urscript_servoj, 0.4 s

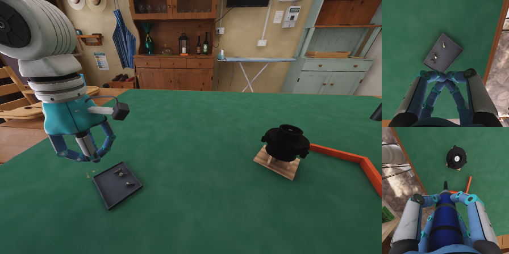R joints 105 85 -82 121 -65 90 -55, 366 -305 340, -1 0 -100, 36 -93 0, 28, tips 0 -21 122, 21 0 122, 0 21 123, -21 0 122. L joints 71 56 -81 120 -103 78 -63, 373 198 100, 0 1 -100, -79 -61 -1, 6, tips 0 11 119, 7 0 118, 0 -8 118, -8 0 118. Torso joints 442. Base. Head 0 32. Camera 167 0 297, 85 0 -53, 0 -100 0
servoj([1.8259, 1.4896, -1.4343, 2.1101, -1.1424, 1.5786, -0.9543]) # right
rq_move(198) # right
set_thumb([0.000, -0.021, 0.122]) # right
set_index([0.021, 0.000, 0.122]) # right
set_middle([0.000, 0.021, 0.123]) # right
set_ring([-0.021, 0.000, 0.122]) # right
servoj([1.2445, 0.9761, -1.4107, 2.0961, -1.7890, 1.3592, -1.0930]) # left
rq_move(242) # left
set_thumb([0.000, 0.011, 0.119]) # left
set_index([0.007, 0.000, 0.118]) # left
set_middle([0.000, -0.008, 0.118]) # left
set_ring([-0.008, 0.000, 0.118]) # left
set_torso([0.442])
set_base([0.000, 0.000, 0.0000])
set_head([0.0027, 0.5518])

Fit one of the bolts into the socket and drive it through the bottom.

servoj([1.8280, 1.4895, -1.4330, 2.1091, -1.1403, 1.5809, -0.9540]) # right
rq_move(228) # right
set_thumb([0.000, 0.009, 0.103]) # right
set_index([-0.021, 0.003, 0.085]) # right
set_middle([0.002, -0.023, 0.084]) # right
set_ring([0.019, 0.003, 0.089]) # right
servoj([1.2562, 0.9119, -1.4610, 2.0609, -1.8160, 1.3289, -1.5384]) # left
rq_move(218) # left
set_thumb([0.000, 0.017, 0.123]) # left
set_index([0.018, 0.000, 0.124]) # left
set_middle([0.000, -0.017, 0.123]) # left
set_ring([-0.017, 0.000, 0.123]) # left
set_base([0.000, 0.000, -0.0005])
